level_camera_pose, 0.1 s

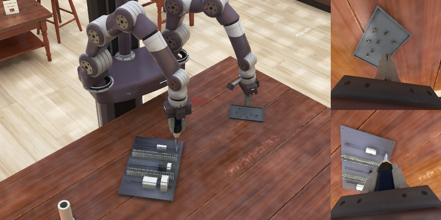R 51 1079 1200, 0 100 0, 96 0 29, 33. L 379 1169 1475, 16 99 4, -26 0 97, 2. Base. Camera 1218, 0 64 77, 100 -1 0
R513770550500600500596500529033 L595792619516599504474500597002 B500500500

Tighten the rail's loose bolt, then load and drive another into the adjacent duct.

R513770550501600500596500529000 L595792619516599504474500597000
